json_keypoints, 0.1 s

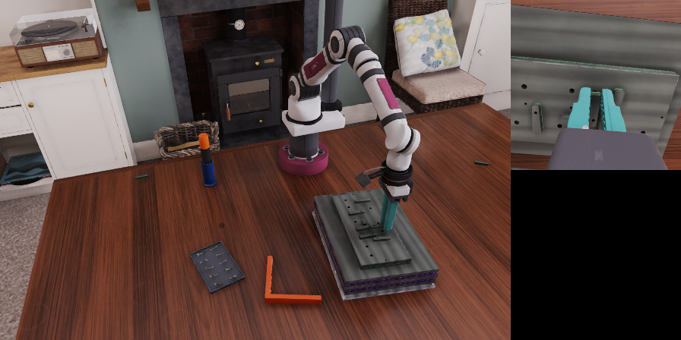R 465 51 874, 0 -1 -100, 99 -12 0, 11. Camera 1127 -416 1604, -79 17 -59, 25 97 -5
{"arm": {"points": [465.3, 52.0, 993.5, 449.7, 53.1, 873.5, 480.8, 49.4, 873.5]}}

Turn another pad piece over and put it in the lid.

{"arm": {"points": [465.2, 52.2, 991.7, 451.0, 53.7, 871.7, 479.8, 50.2, 871.7]}}
